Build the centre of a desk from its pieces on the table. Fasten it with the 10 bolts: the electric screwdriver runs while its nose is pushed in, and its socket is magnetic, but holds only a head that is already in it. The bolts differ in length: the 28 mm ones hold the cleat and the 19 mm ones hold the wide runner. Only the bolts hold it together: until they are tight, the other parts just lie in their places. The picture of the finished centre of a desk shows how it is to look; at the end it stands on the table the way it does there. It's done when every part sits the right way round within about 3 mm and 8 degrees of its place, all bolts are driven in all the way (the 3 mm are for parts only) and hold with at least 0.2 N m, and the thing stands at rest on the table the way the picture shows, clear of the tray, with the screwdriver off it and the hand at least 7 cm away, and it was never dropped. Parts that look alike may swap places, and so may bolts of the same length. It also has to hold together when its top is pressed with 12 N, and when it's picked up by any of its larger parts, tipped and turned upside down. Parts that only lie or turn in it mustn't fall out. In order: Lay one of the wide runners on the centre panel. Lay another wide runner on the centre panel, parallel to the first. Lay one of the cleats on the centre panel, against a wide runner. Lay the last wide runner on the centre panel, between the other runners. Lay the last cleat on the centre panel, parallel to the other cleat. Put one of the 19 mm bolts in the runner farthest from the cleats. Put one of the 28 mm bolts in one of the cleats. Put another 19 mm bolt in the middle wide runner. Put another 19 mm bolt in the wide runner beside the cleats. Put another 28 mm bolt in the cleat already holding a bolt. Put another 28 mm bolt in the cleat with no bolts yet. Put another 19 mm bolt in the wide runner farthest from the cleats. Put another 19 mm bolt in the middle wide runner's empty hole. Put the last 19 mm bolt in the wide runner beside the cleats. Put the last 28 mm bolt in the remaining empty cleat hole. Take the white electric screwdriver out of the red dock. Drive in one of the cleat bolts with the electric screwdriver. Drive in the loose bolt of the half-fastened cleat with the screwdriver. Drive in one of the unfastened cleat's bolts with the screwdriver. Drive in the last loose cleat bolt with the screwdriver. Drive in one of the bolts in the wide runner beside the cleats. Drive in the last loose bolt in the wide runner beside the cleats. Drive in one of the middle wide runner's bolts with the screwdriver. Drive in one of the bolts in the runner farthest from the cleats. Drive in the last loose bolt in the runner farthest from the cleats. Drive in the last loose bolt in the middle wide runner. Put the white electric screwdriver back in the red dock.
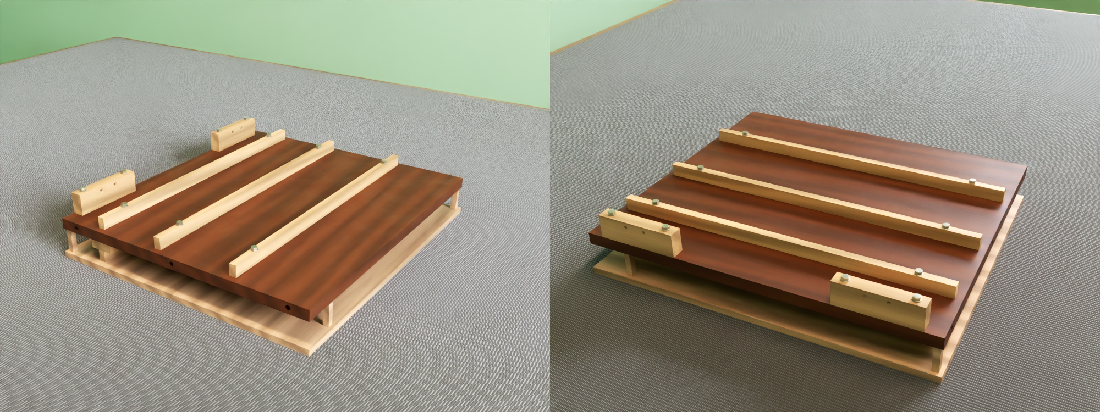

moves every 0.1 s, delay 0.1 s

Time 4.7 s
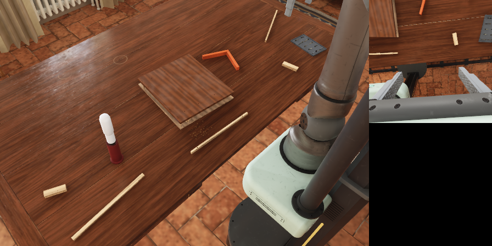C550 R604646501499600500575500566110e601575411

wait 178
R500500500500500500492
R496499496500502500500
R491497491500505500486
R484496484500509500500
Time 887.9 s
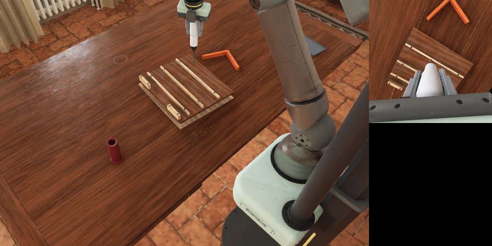C550 R512678516504599511595500467035e550598435

R476503533
R481503525
R488503517
R493501509
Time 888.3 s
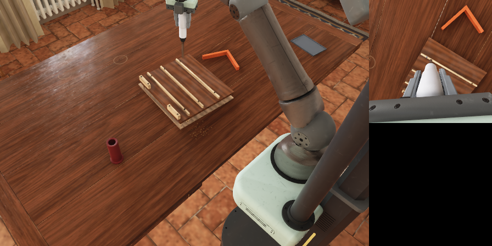C550 R503679528504599511595500467035e545609444

R496501504
hold
hold
hold
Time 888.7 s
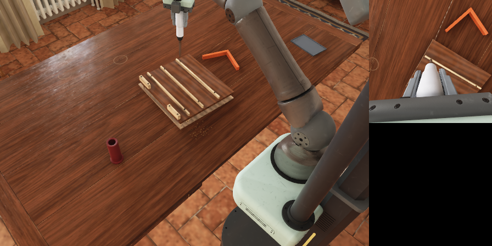C550 R501680531503599511595501467035e544612446

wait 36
R499502500
R499507499
R499509499
R500508499
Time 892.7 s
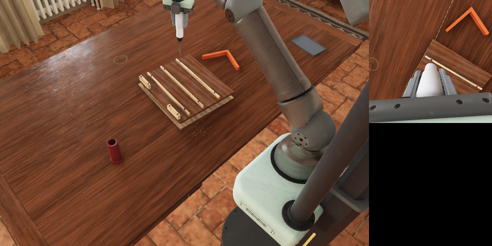C550 R501682531503599511595501467035e544612446

R500506499
R500502499
R500500500
R500499500
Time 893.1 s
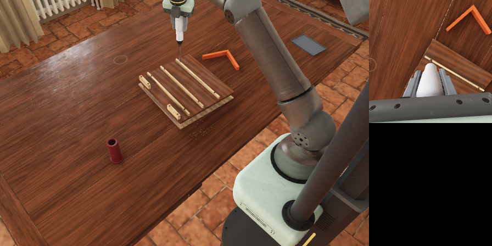C550 R501685530503599511595501467035e543613446

hold
hold
hold
R500499500
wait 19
R500500500
R500502500
R500505500
R500506500
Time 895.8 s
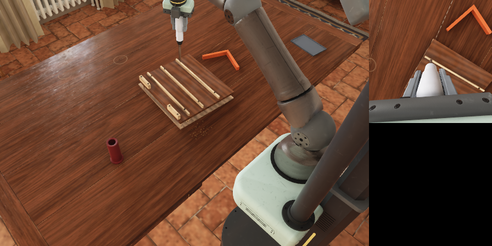C550 R501685530503599511595500467035e543613447

R500506500
R500507500
R500507500
hold
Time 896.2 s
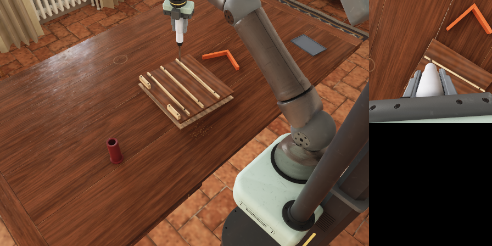C550 R501687530503599511595500467035e543613447

hold
R500506500
R500507500
R500507499
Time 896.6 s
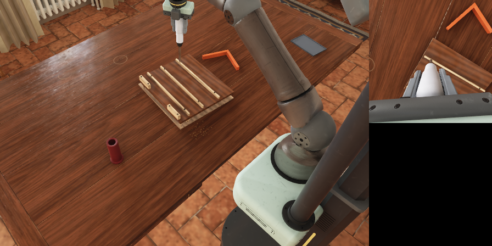C550 R501687530503599510595500467035e543613447

hold
hold
R499507500
hold
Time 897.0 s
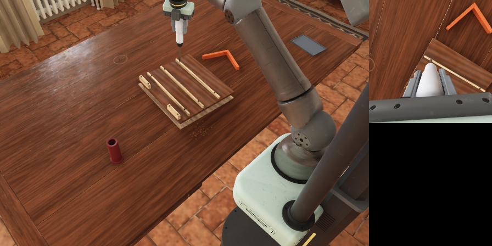C550 R501687530503599511595501467035e543613446

R500508500
hold
hold
R499507500
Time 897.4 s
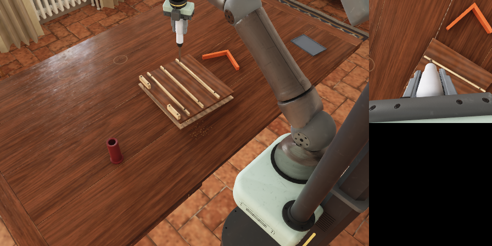C550 R501687530503599511595501467035e543613446

hold
hold
R500508500
hold
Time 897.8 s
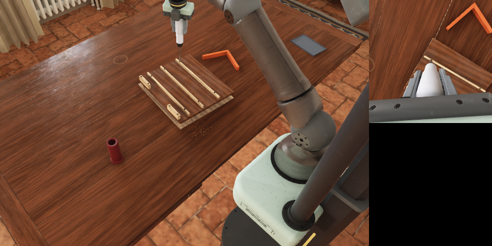C550 R501687530503599511595501467035e543613446

hold
hold
hold
R499508500
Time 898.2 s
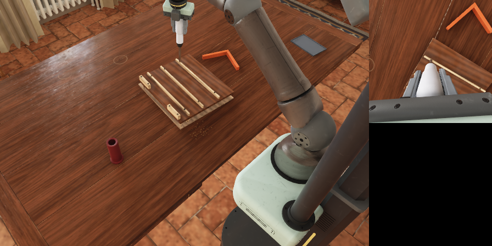C550 R501687530503599511595501467035e543613446

hold
R500508500
R500508500
hold
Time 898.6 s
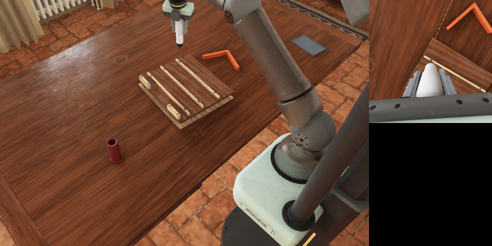C550 R501687529503599511595501467035e543613446

hold
hold
hold
hold
